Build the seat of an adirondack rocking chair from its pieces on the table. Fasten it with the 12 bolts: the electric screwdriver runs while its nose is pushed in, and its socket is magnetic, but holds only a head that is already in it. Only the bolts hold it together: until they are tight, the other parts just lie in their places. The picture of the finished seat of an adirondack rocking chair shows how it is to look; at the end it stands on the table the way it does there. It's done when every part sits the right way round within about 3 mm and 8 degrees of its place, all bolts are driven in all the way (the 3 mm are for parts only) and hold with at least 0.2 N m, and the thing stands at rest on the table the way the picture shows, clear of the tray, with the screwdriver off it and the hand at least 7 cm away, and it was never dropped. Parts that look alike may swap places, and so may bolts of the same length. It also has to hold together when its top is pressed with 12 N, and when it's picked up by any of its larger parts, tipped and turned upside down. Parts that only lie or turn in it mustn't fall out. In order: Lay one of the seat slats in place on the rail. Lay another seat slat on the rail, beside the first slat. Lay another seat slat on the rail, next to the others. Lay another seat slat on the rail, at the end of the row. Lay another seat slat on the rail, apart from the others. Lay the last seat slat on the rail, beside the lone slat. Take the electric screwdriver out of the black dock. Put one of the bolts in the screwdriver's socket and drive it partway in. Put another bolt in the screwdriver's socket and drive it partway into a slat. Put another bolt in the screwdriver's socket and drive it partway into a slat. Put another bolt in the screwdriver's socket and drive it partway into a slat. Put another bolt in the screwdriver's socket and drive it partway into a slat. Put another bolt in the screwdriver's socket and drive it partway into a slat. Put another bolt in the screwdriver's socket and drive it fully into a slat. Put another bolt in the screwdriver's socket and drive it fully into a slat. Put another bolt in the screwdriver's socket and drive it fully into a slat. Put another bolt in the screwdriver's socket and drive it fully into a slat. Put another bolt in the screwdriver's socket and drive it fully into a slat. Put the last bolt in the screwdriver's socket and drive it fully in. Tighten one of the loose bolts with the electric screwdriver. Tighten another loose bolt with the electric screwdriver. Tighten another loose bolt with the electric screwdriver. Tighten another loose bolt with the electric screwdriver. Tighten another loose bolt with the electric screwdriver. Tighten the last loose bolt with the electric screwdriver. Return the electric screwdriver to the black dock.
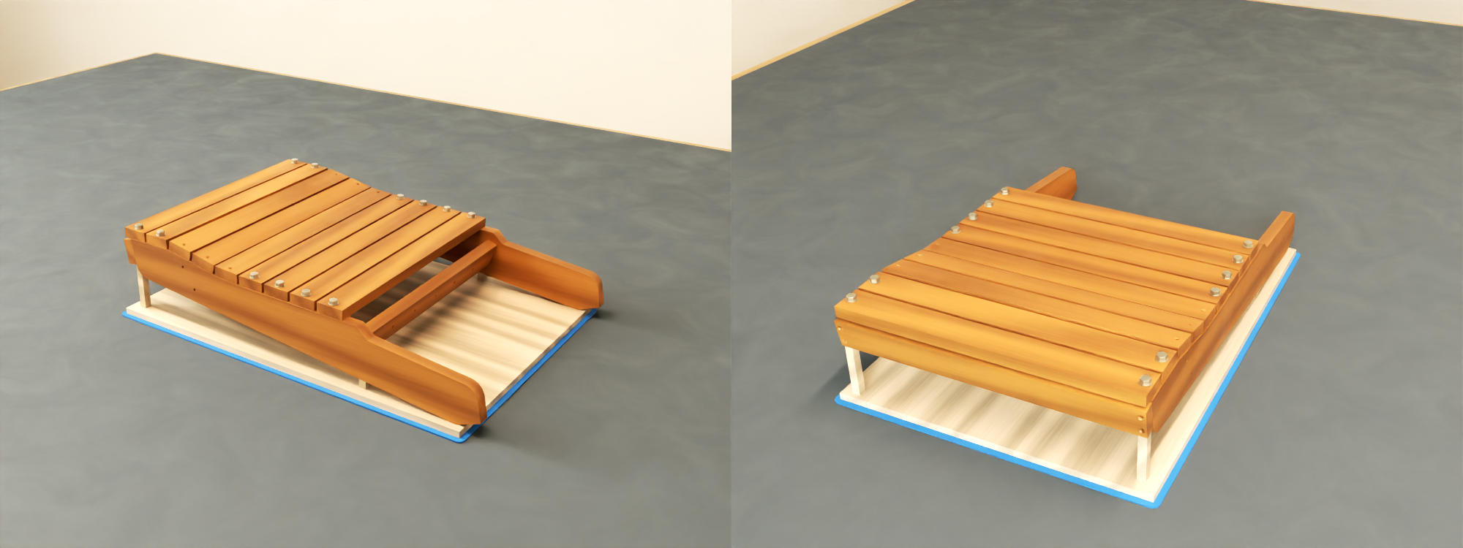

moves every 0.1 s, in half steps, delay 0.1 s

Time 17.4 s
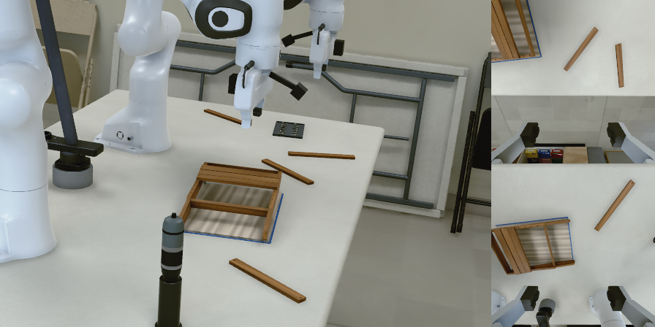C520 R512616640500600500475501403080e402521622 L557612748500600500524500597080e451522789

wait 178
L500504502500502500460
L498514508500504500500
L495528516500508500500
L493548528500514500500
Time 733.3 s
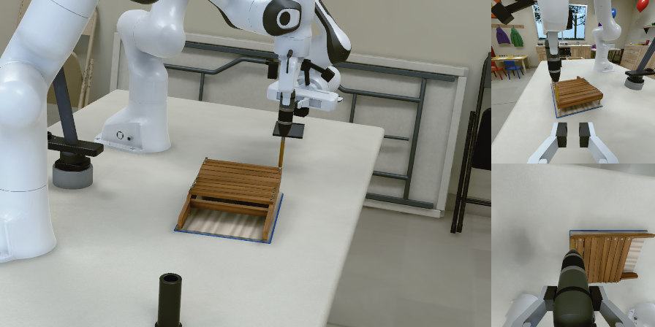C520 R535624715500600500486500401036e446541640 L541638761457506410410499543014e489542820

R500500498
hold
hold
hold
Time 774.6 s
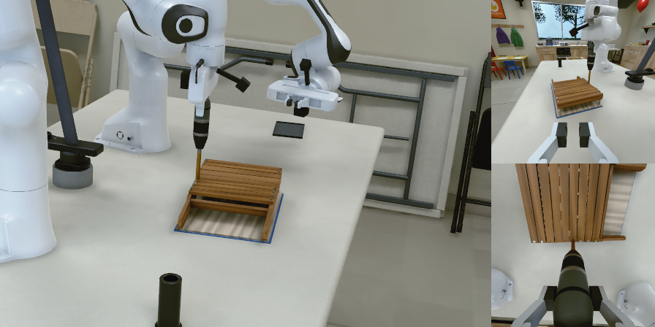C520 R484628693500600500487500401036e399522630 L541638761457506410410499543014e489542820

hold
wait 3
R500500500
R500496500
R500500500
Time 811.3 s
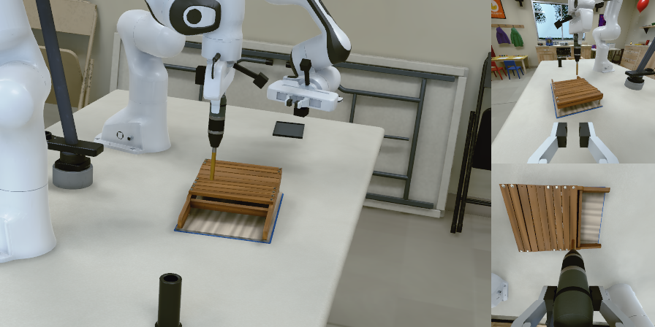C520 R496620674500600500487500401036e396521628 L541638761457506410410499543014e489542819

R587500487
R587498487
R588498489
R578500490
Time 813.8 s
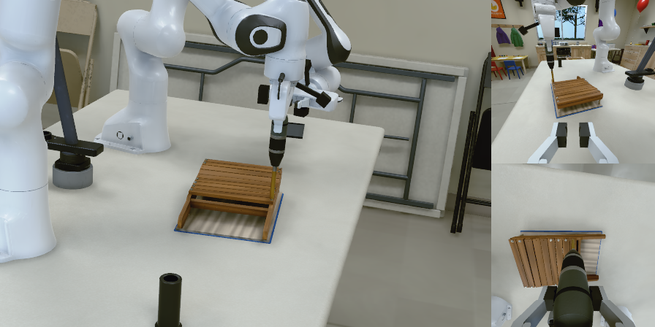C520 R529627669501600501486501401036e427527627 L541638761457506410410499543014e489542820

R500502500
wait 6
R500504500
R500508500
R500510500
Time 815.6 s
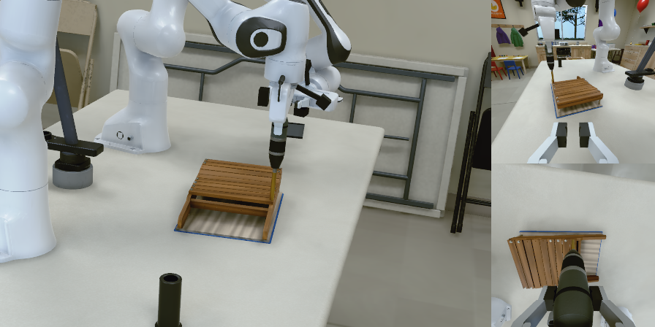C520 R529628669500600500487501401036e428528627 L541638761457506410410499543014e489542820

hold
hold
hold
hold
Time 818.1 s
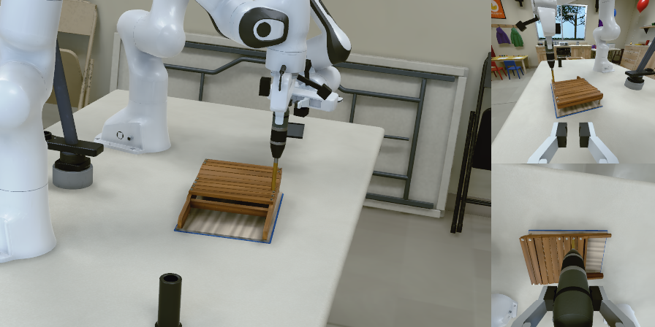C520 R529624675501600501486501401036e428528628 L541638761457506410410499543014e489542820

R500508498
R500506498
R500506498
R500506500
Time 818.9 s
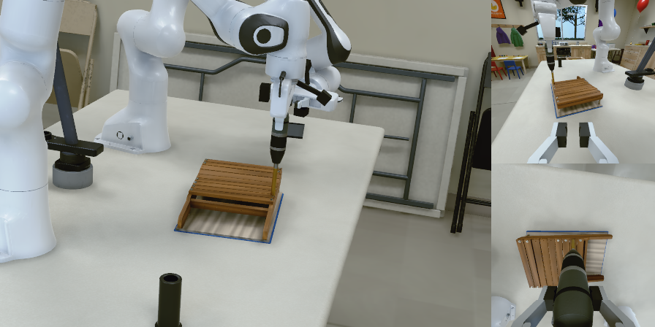C520 R529628675500600501486501401036e430529628 L541638761457506410410499543014e489542820

hold
hold
hold
hold
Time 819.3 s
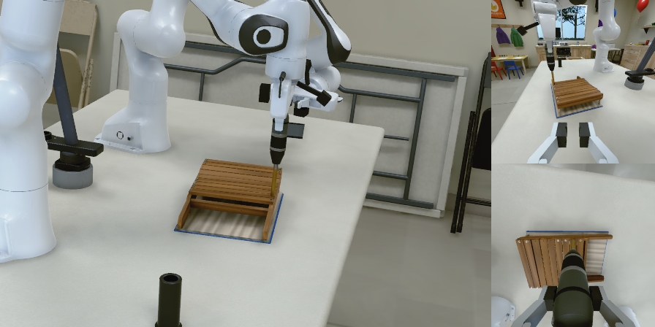C520 R529628675501600501487501401036e430529628 L541638761457506410410499543014e489542820

R500498500
R500502500
R500504500
R500508500
R500510500
hold
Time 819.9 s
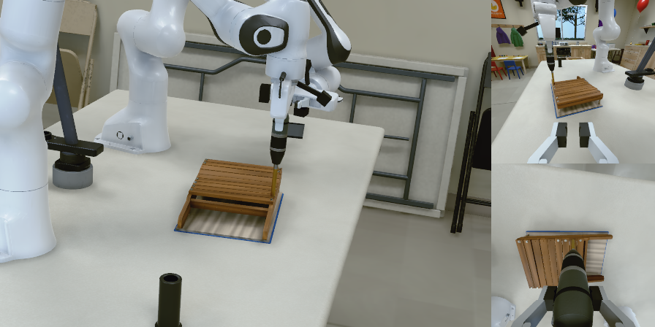C520 R529628675500600501487501401036e430529628 L541638761457506410410499543014e489542820

R500508498
hold
R500506498
R498500500
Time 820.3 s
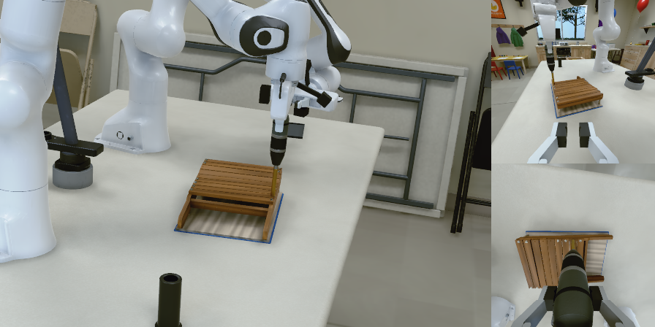C520 R530629675500600501487501401036e430529628 L541638761457506410410499543014e489542820

R498496498
hold
hold
hold
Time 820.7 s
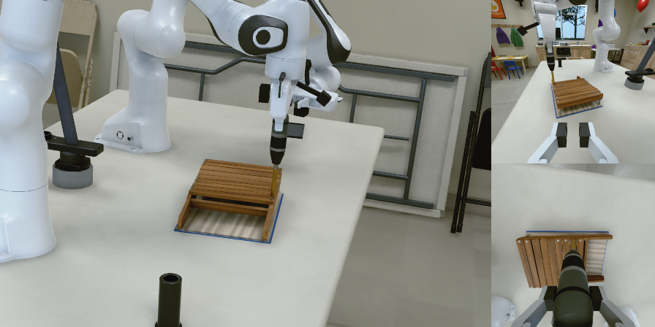C520 R529628674501600501486501401036e429528628 L541638761457506410410499543014e489542820

R500500500
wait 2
R500496500
R500486500
R502478506
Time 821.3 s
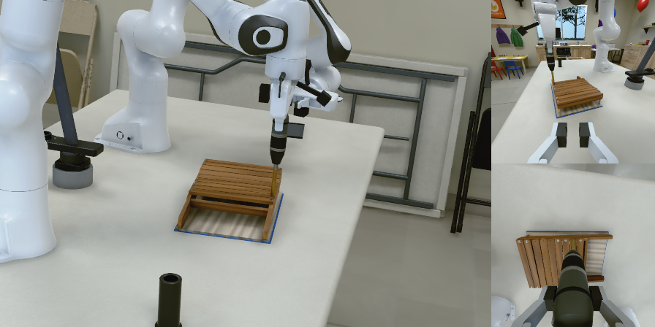C520 R529628674501600501486501401036e429529628 L541638761457506410410499543014e489542820

R503474516
R503484524
R503492524
R503498520
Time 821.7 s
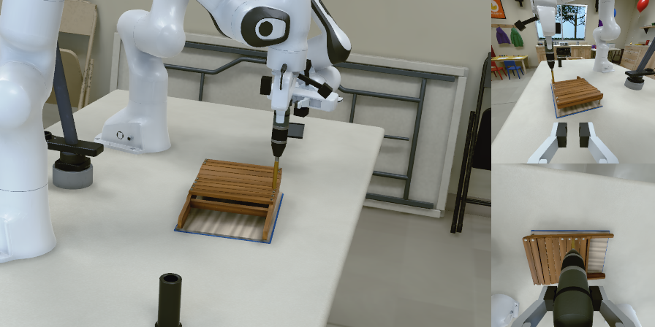C520 R530624678500600501486501401036e429528629 L541638761457506410410499543014e489542820

R501498514
R500498508
hold
hold
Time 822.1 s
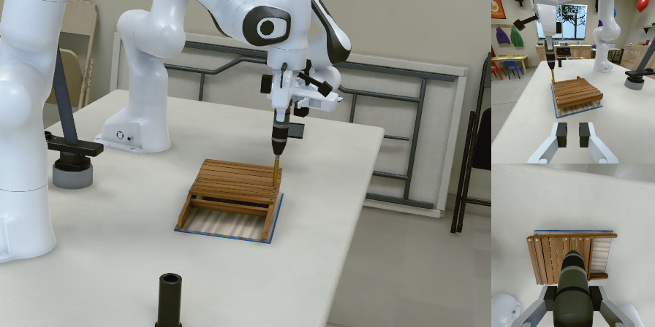C520 R530624681501600501487501401036e430529629 L541638761457506410410499543014e489542820

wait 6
R500500500
R500506500
R498508498
R500508498
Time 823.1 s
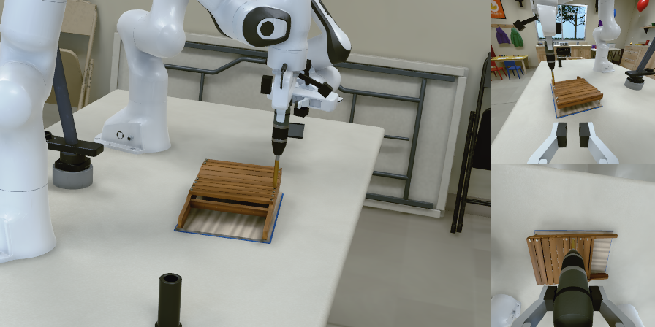C520 R530625681501600501486501401036e431529629 L541638761457506410410499543014e489542820

R502504500
R500504500
R500504500
R500504500
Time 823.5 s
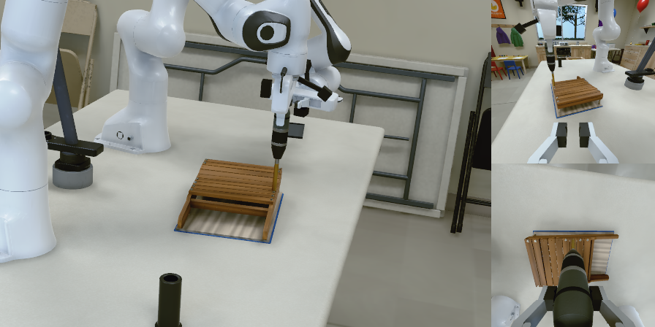C520 R530627680500600501486501401036e431530630 L541638761457506410410499543014e489542820

R500502500
hold
hold
hold
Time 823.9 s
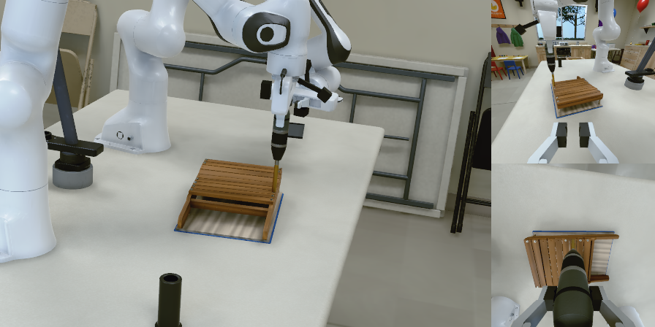C520 R530627680501600501486501401036e432530630 L541638761457506410410499543014e489542820

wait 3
R500504500
R500508500
R500510500
R500510500
hold
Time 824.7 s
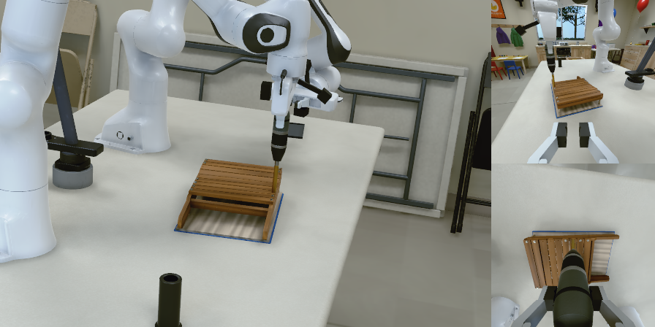C520 R530628680500600500486500401036e432530630 L541638761457506410410499543014e489542820

R500506500
hold
hold
R500502500
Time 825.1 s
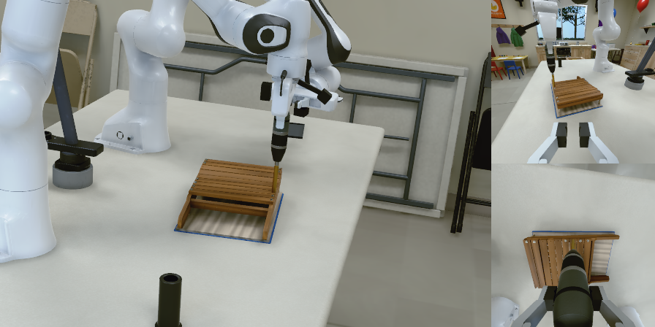C520 R530628680500600500487500401036e432530630 L541638761457506410410499543014e489542820

R500498500
R500496500
hold
hold
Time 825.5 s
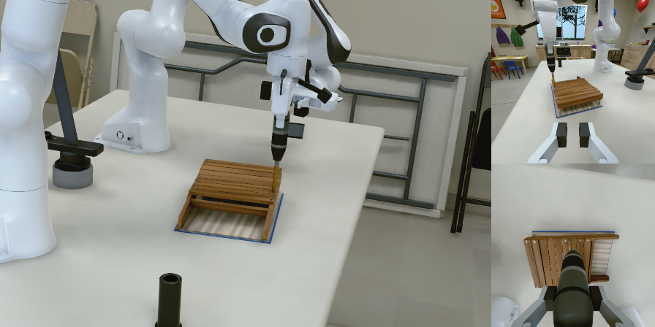C520 R530628680500600501486501401036e432530630 L541638761457506410410499543014e489542820

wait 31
R500498500
R500488500
R500480500
R501474510
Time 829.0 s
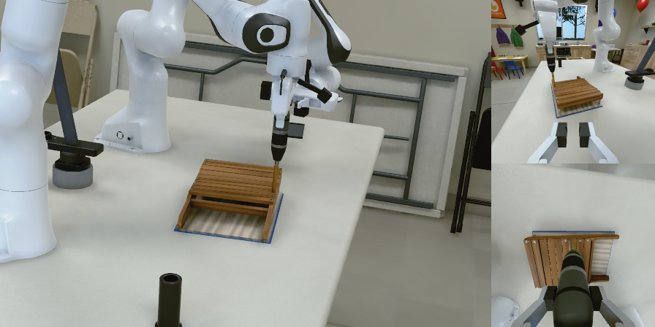C520 R530628680501600501486501401036e432530630 L541638761457506410410499543014e489542820

R503480518
R503490524
R503498522
R501500518
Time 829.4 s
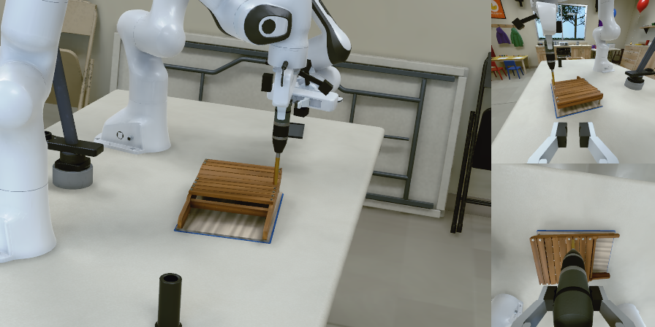C520 R531624683500600501486501401036e432530630 L541638761457506410410499543014e489542820

R501498512
R502498506
hold
hold
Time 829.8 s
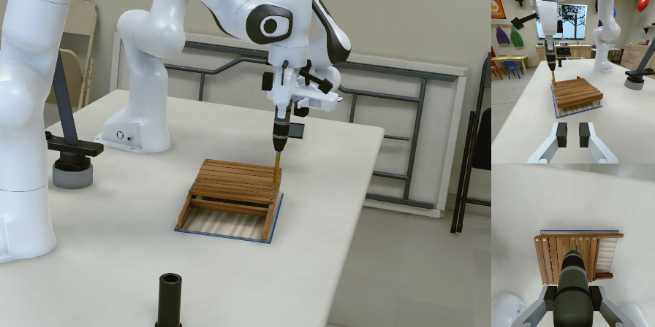C520 R531624686501600501486501401036e433530631 L541638761457506410410499543014e489542820

hold
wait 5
R500502500
R498506498
R498510498
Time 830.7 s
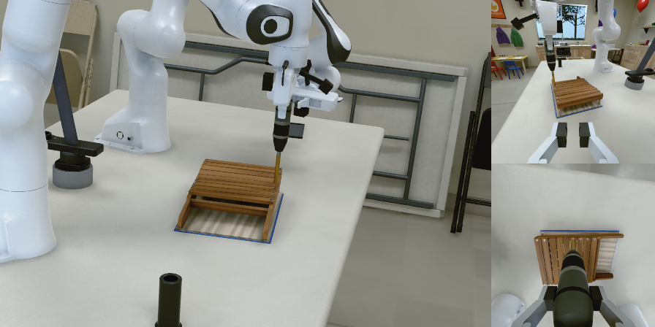C520 R531624686501600501486501401036e433531631 L541638761457506410410499543014e489542820

R500508498
R500508498
R500506500
R500504500
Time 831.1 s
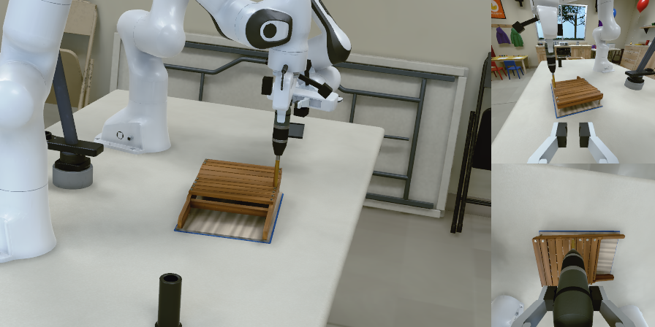C520 R531627686501600501486501401036e434531631 L541638761457506410410499543014e489542820

R500502500
R500502500
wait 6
R500506500
R500508500
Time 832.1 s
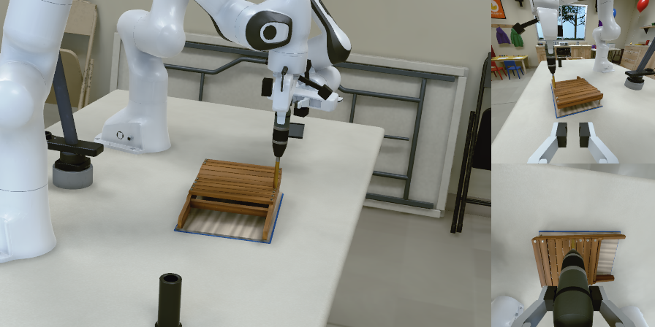C520 R531627686501600501486501401036e434531631 L541638761457506410410499543014e489542820

R500510500
R500510500
R498510500
hold
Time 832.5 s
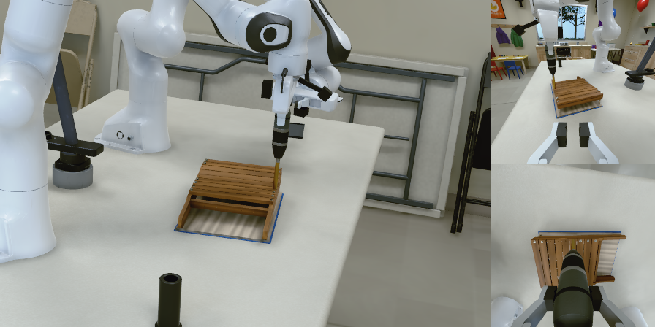C520 R531628686501600501487501401036e434531631 L541638761457506410410499543014e489542820

hold
hold
R500500500
R500496498
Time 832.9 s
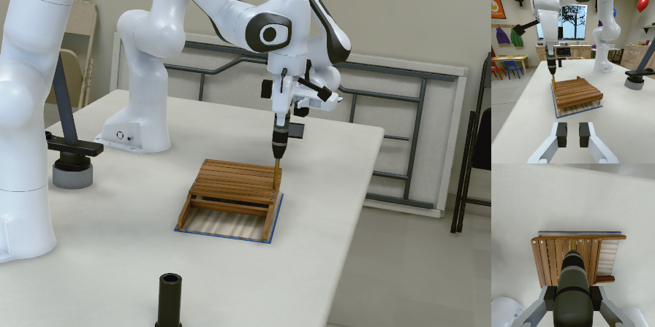C520 R531628686501600500487501401036e434531631 L541638761457506410410499543014e489542820

hold
hold
R498500500
hold
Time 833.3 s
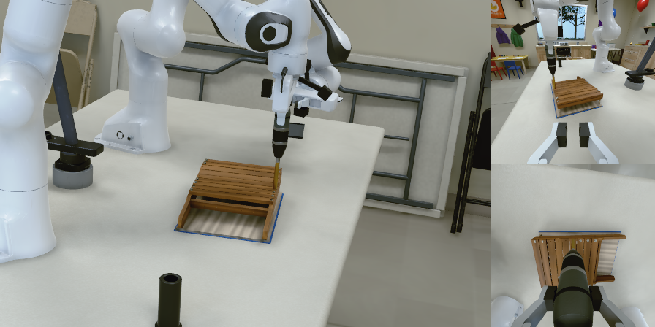C520 R531628686501600501487501401036e434531631 L541638761457506410410499543014e489542820

hold
hold
R500498500
R500490500
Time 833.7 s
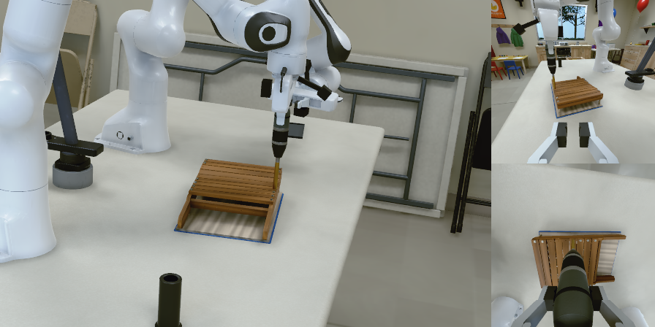C520 R531628686501600501486501401036e434531631 L541638761457506410410499543014e489542820

R500480500
R500468500
R502464502
R502466502
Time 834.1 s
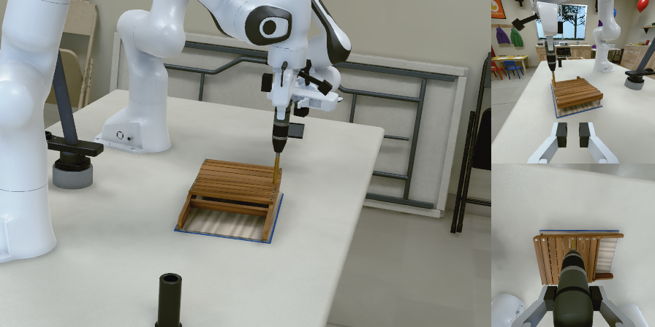C520 R531624686501600501487501401036e433530631 L541638761457506410410499543014e489542820

R502468504
R503476520
R506486542
R509494564
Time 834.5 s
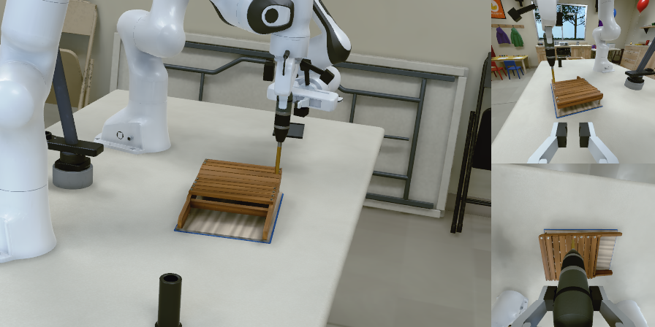C520 R531618689500600501486501401036e431530631 L541638761457506410410499543014e489542820

R512496577
R508500578
R505502566
R504508542
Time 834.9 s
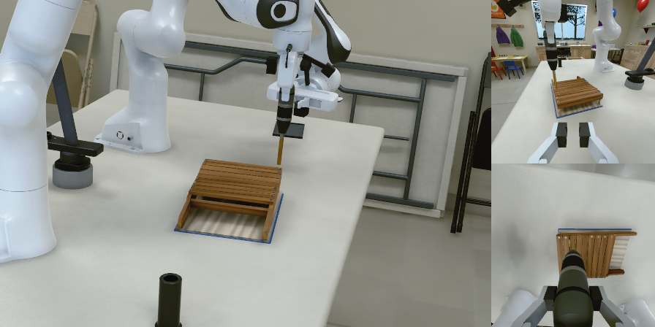C520 R533618704500600500486500401036e438534636 L541638761457506410410499544014e489542819

R503514522
R502512508
R502508502
hold
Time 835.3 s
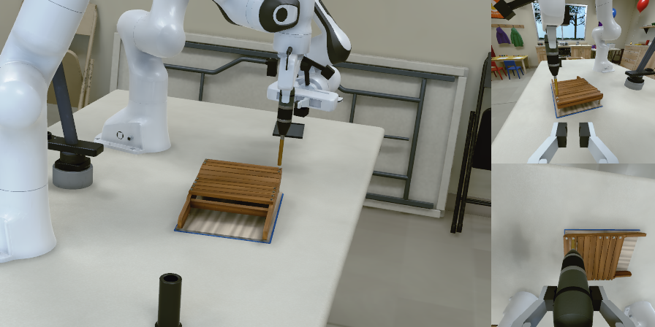C520 R534621709500600501486501401036e442537638 L541638761457506410410499543014e489542820

R500500500
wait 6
R500500500
R500504498
R500508496
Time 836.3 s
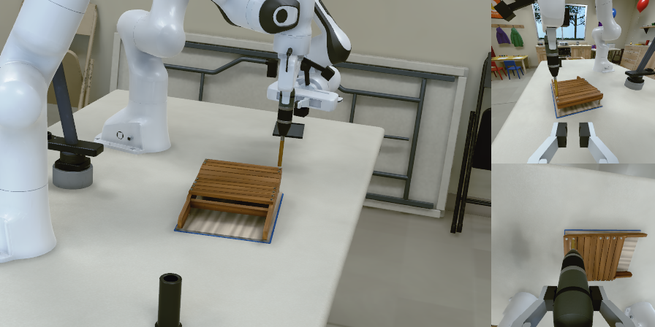C520 R534621709501600501486501401036e442537638 L541638761457506410410499543014e489542820

R500508496
R500508498
R500506500
R500504500
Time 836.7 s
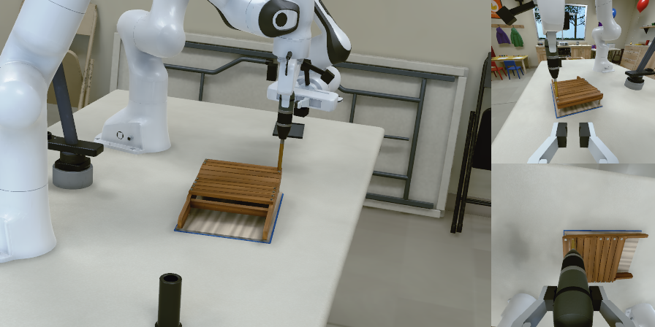C520 R534624708501600501486501401036e442538638 L541638761457506410410499543014e489542820

R498504500
R498504500
hold
hold
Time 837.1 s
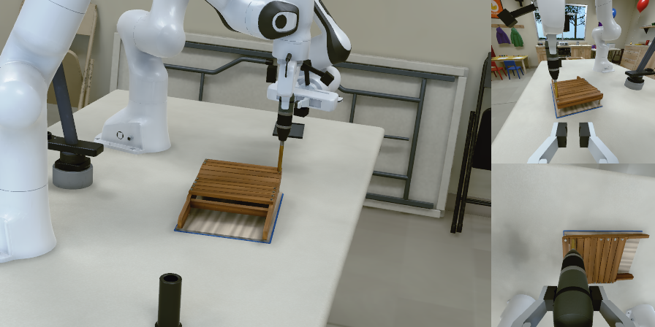C520 R534624708501600501486501401036e442538638 L541638761457506410410499543014e489542820

hold
hold
hold
hold
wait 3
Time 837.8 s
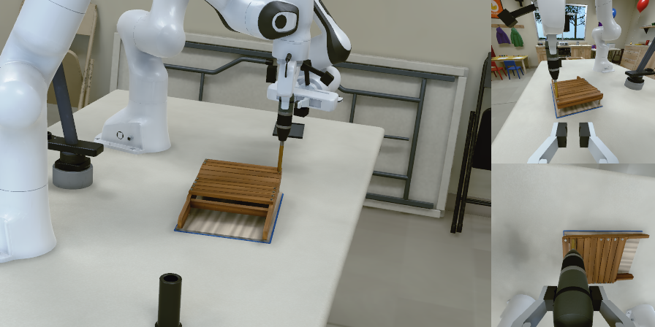C520 R534625708501600501486501401036e442538638 L541638761457506410410499543014e489542820

R498504502
hold
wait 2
R500502498
R502504498
